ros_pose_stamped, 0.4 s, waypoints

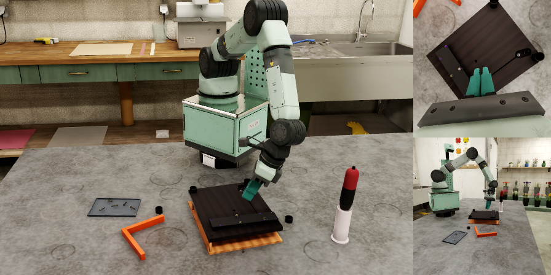R 304 316 102, 18 -38 -91, -90 -44 1, 6. Camera 1141 841 712, -71 -58 -40, -63 78 0
pose: {position: {x: 0.3041, y: 0.3156, z: 0.1018}, orientation: {x: 0.829, y: -0.516, z: 0.183, w: 0.117}}
gripper: {position: 0.0060}

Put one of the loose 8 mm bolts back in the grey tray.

pose: {position: {x: 0.3548, y: 0.2299, z: 0.1162}, orientation: {x: 0.809, y: -0.548, z: 0.174, w: 0.126}}
gripper: {position: 0.0002}
